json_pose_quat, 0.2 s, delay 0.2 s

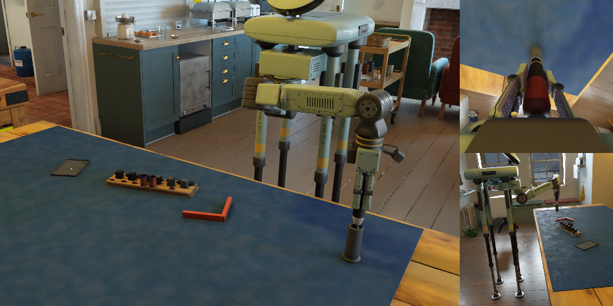R 642 432 180, -1 0 -100, -95 -32 1, 30. Base. Camera 1696 678 707, -79 -48 -37, -53 85 2
{"arm": {"position": [0.642, 0.432, 0.180], "rotation": [0.002, 0.811, -0.585, -0.005], "gripper": 0.030}, "base": [0.000, 0.000, 0.000]}

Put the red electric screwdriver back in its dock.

{"arm": {"position": [0.643, 0.431, 0.173], "gripper": 0.001}}
